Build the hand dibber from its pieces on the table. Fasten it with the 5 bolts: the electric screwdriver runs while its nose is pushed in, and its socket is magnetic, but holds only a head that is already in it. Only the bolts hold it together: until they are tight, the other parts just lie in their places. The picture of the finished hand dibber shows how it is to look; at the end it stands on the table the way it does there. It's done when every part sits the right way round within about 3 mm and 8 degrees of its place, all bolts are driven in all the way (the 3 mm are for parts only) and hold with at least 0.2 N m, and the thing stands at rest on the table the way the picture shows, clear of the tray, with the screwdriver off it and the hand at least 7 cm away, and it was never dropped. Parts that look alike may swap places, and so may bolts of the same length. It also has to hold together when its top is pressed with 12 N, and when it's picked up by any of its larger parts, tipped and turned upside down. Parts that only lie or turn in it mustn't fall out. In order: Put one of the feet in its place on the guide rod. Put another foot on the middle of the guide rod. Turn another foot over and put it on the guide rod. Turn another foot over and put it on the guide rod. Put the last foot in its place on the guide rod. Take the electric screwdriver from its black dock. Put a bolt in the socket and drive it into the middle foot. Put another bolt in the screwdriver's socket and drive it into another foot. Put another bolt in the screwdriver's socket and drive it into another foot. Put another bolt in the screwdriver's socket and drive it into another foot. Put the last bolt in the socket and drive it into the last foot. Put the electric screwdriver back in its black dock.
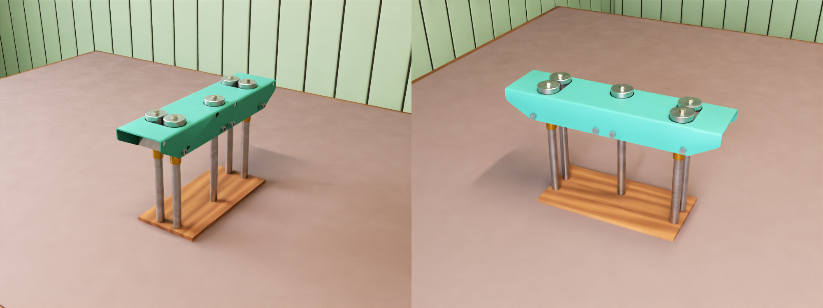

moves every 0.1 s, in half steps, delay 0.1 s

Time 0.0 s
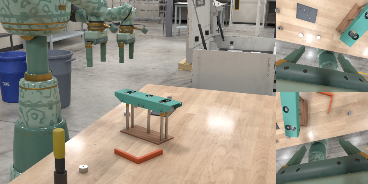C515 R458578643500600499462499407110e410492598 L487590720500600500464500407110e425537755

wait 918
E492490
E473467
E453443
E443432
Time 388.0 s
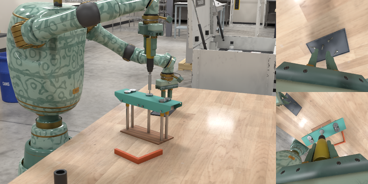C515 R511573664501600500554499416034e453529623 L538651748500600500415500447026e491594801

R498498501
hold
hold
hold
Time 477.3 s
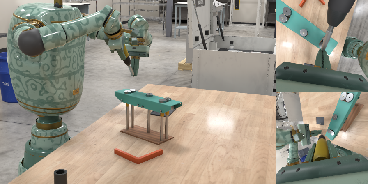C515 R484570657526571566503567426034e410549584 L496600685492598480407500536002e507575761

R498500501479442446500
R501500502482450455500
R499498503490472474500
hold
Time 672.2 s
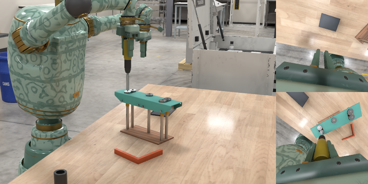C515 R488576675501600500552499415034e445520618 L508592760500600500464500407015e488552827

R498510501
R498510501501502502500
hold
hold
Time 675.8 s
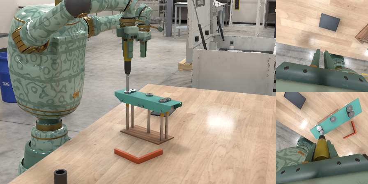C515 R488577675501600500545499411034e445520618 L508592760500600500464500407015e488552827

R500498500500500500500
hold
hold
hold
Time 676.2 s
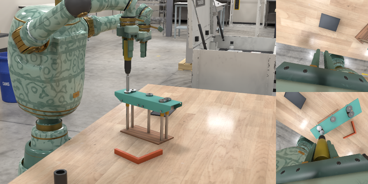C515 R488576675501600500545499411034e445519618 L508593760500600500464500407015e488552827

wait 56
R500502500
R500498500
R498490494
R494482485
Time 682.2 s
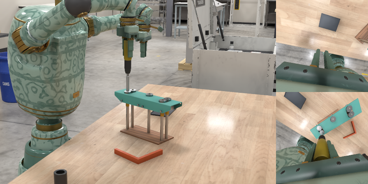C515 R488576675501600500545499411034e445519618 L508592760500600500464500407015e488552827

R487476462
R476480439498500501500
R470490419
R469498405
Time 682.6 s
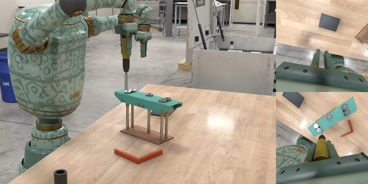C515 R485573668501600500545499411034e439518612 L508592760500600500464500407015e488552827

R466502402500502500500
R465502406
R465504406
R466506404499502503500
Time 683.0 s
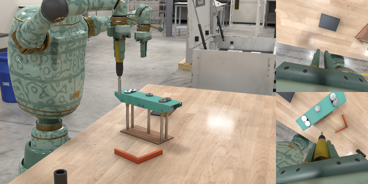C515 R478573647502600501544500410034e426522598 L509592760500600500464500407015e488552827

R468506403
R468506401
R468508401
R465508400500502500500
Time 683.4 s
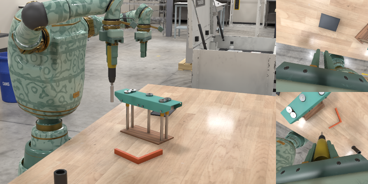C515 R472575626501600500543500410034e411529589 L509592760500600500464500407015e488552827

R465508400
R466508402498502501500
R465508406
R465508406
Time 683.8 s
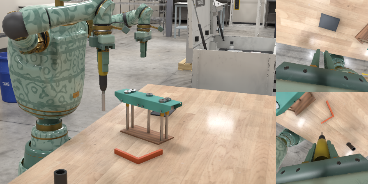C515 R464577605501600501542500409034e398536583 L508592760500600500464500407015e488552827

R465510404500502500500
R466512402
R468512403
R470512402
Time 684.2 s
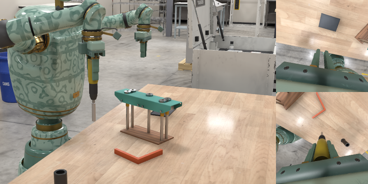C515 R457580584501600501541500409034e388543582 L508592760500600500464500407015e488552827

R468512403498502501500
R465512400
R466510402
R466510404497502499500
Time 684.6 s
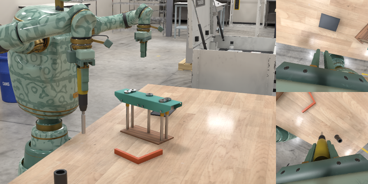C515 R450583563500600501541501409034e384546581 L508592760500600500464500407015e488552827

R466510404
R467510405
R466512408
R468516414498502501500
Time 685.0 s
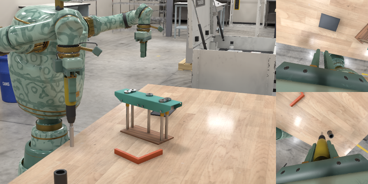C515 R443586542501600501540500408034e386548581 L508592760500600500464500407015e488552827

R476518434
R484518455
R490514476
R496508491
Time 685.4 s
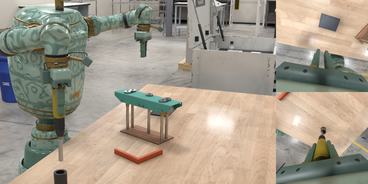C515 R438591527500600501539500408034e392548581 L509592760500600500464500407015e488552827

R499502498
hold
hold
hold
R499496503499500498500
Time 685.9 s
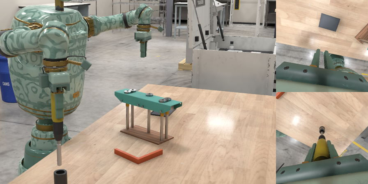C515 R437592526500600500539500408034e393549581 L509592760500600500464500407015e488552827

hold
R498496501
hold
hold
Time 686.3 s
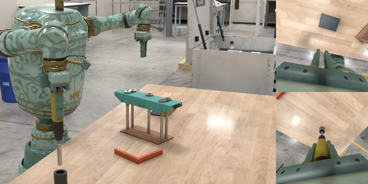C515 R437592526501600500539499408034e392549581 L508592760500600500464500407015e488552827

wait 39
R500498500
R500502500
R498510501
R498526501e494502500
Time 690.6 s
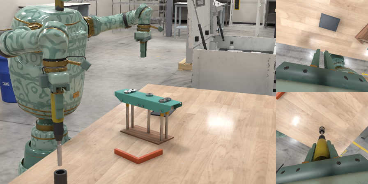C515 R438593526501600500539499408034e392549581 L508592760500600500464500407015e488552827

R500542500
R501556502
R499564503
R499562503
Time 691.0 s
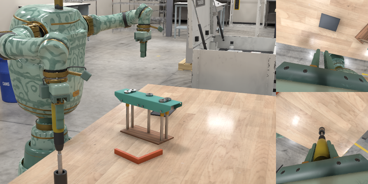C515 R438600526501600500539499408034e391551581 L508592760500600500464500407015e487551827

R499556503
R498544501
R498534501
R498528501
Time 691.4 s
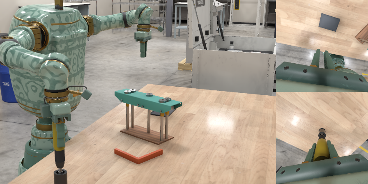C515 R438615526501600500539499408034e391556580 L508592760500600500464500407015e487551827

R498520501
R500510500
R500502500
hold
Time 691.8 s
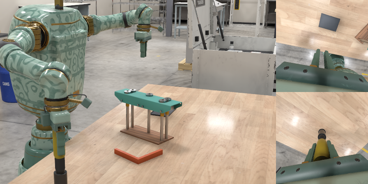C515 R437620526501600500539499408034e391557581 L508592760500600500464500407015e487551827

hold
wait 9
R498502501500500500520
hold
hold
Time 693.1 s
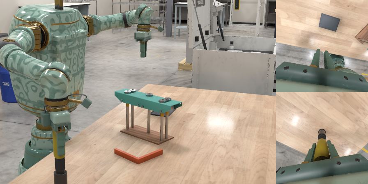C515 R437620526501600500539499408051e391558581 L508593760500600500464500407015e487551827

R500498500
R500496500
R500490500
R500480500
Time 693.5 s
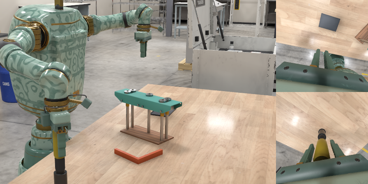C515 R437620526501600500539499408054e391558581 L508593760500600500464500407015e487551827

R500456500
R501436502
R499422503
R498418501
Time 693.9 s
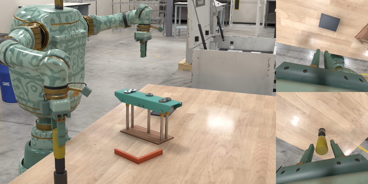C515 R438609526501600500539499408054e391555580 L508592760500600500464500407015e487551827

R499422498
R501432497
R503454501
R501476502
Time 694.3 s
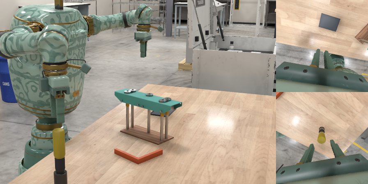C515 R438593526502600500539499408054e392550581 L508593760500600500464500407015e487551827

R498490501
hold
hold
hold
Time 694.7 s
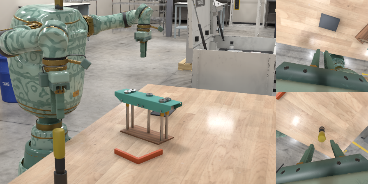C515 R438592526501600500539499408054e393549581 L508592760500600500464500407015e487551827

hold
hold
hold
hold
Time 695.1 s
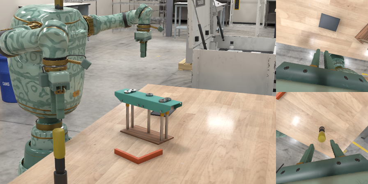C515 R438592526501600500539499408054e393549581 L508592760500600500464500407015e487551827

hold
hold
hold
hold
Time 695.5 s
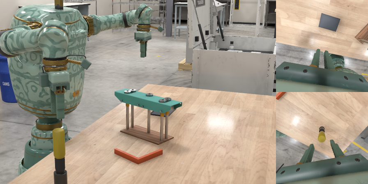C515 R438592526501600500539499408054e393549581 L508592760500600500464500407015e487551827

done
